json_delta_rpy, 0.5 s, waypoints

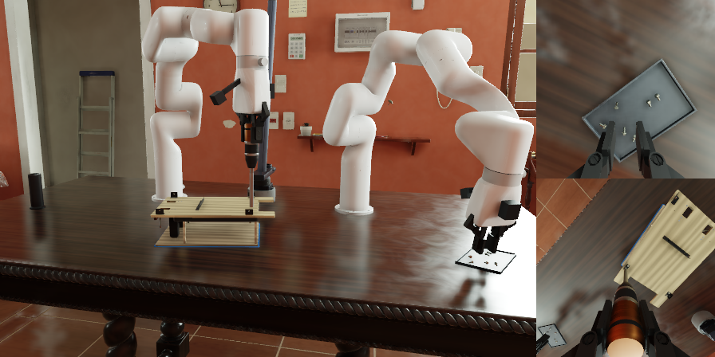R 468 90 288, 1 -1 -100, -67 -74 0, 34. L 456 639 52, -15 -7 -99, -43 90 0, 26. Camera 1505 368 386, -96 -22 -19, -22 97 1

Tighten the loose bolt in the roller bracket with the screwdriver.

{"right": {"position": {"x": -1.6, "y": 0.3, "z": -11.3}, "rotation": {"roll": 0.0, "pitch": 0.0, "yaw": 0.1}, "grip": 0.27}}
